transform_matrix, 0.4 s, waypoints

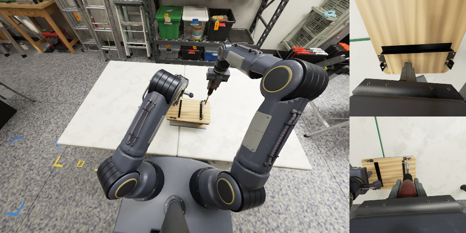R 579 -169 290, 3 4 -100, -1 -100 -4, 34. L 568 62 113, 4 20 -98, -98 18 0, 0. Base. Camera 43 6 798, 52 5 -85, 10 -100 0
right matrix: 0.999 -0.010 0.031 0.579 -0.011 -0.999 0.037 -0.169 0.031 -0.038 -0.999 0.290; gripper: 0.034
left matrix: -0.175 -0.984 0.041 0.568 -0.963 0.180 0.201 0.062 -0.205 -0.004 -0.979 0.113; gripper: 0.000
base: 0.000 0.000 0.000

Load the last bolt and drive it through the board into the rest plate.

right matrix: 1.000 -0.010 0.025 0.577 -0.010 -1.000 0.002 -0.163 0.025 -0.003 -1.000 0.288; gripper: 0.000
